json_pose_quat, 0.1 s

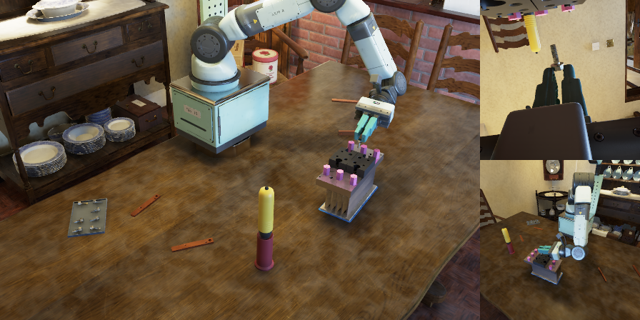R 504 17 228, 19 -95 -26, 98 20 -3, 10. Camera 1024 -1010 877, -57 61 -55, 73 68 0
{"arm": {"position": [0.504, 0.017, 0.228], "rotation": [0.465, 0.492, 0.621, -0.394], "gripper": 0.010}}

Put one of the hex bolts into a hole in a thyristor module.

{"arm": {"position": [0.514, 0.047, 0.210], "rotation": [0.496, 0.477, 0.617, -0.381], "gripper": 0.000}}
